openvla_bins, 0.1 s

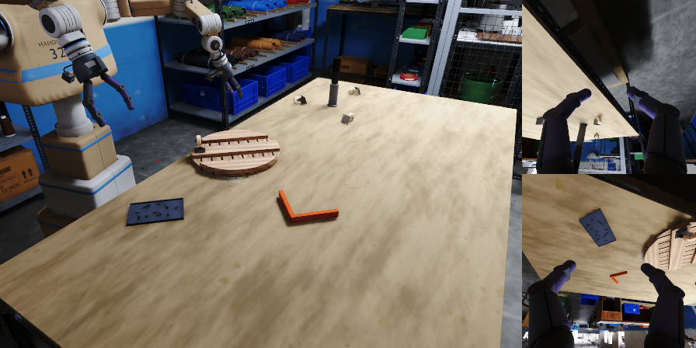R -369 -157 935, 41 84 35, 30 -49 82, 99, tips 0 -59 146, 0 57 147. L -110 -348 1581, 35 68 64, -57 -39 72, 54, tips 0 35 146, 0 -35 147. Base. Camera 606, 0 -86 -51

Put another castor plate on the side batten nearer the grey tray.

128 128 128 128 128 128 202 128 128 128 128 128 128 130 118 144 128 122 125 52 128 121 126 128 138 125 128 128 128
